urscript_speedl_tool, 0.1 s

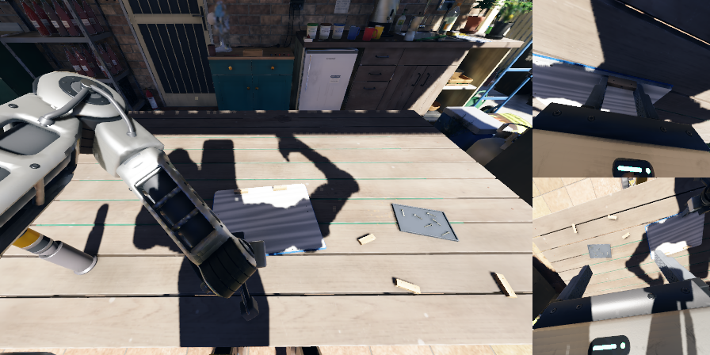R 294 44 156, 0 100 0, -100 0 2, 110. L -62 456 170, -5 90 43, -99 0 -11, 46. Base. Head 1 47. Camera 480, 0 73 68, 100 0 0

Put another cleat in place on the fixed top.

speedl(in_tool([0.000, 0.000, 0.000, 0.00, 0.00, 0.00]), a=5) # right
rq_move(0) # right
speedl(in_tool([0.000, 0.000, 0.000, 0.00, 0.00, 0.00]), a=5) # left
rq_move(120) # left
set_base([0.000, 0.000, 0.00])
set_head([0.00, 0.00])
